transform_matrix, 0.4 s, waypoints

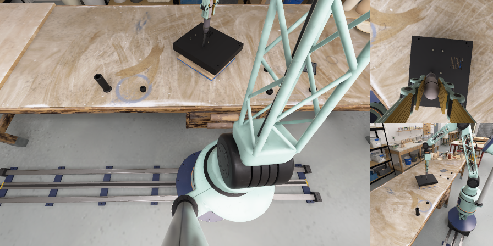R 643 -231 284, 2 0 -100, 33 -94 1, 31. Base. Head -26 65. Camera 34 184 653, 38 -19 -91, -44 -90 0
matrix: 0.943 0.334 0.016 0.643 0.334 -0.943 -0.001 -0.231 0.015 0.006 -1.000 0.284; gripper: 0.031
base: 0.000 0.000 0.000
head: -0.454 1.135

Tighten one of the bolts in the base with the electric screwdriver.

matrix: 0.943 0.333 0.018 0.643 0.333 -0.943 -0.006 -0.232 0.015 0.012 -1.000 0.279; gripper: 0.000
